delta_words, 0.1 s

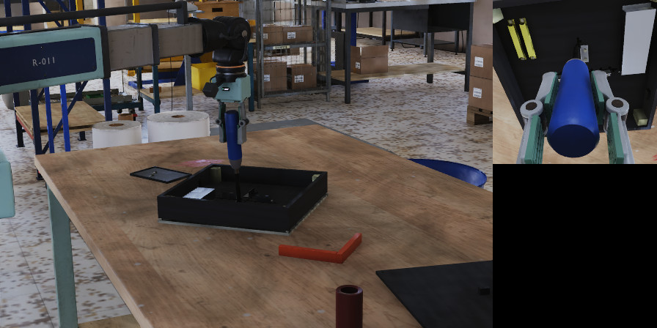R -39 387 1776, 0 100 2, -91 -1 42, 31. Base. Camera 583, -1 25 97, 100 2 0

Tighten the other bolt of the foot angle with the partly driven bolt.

R right 1 up 6 close 10
